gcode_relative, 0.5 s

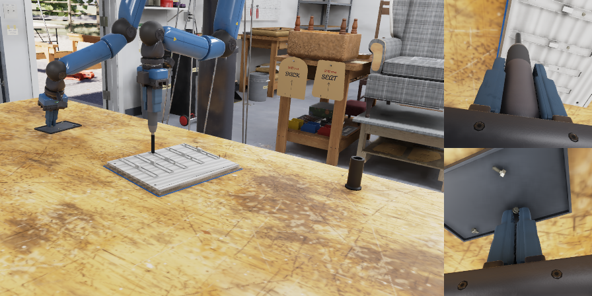R 472 -369 781, -4 -34 -94, 99 -12 0, 6. L 467 162 932, 0 0 -100, 13 99 0, 31. Base. Camera 1426 1058 1244, -79 -52 -32, -56 83 5

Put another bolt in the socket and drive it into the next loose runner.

T1 G91 G1 X0.6 Y0.6 Z0.0 A0.0 B0.0 C0.0 S6.4
T2 G91 G1 X0.1 Y-0.1 Z-2.4 A0.0 B0.0 C0.0 S0.1
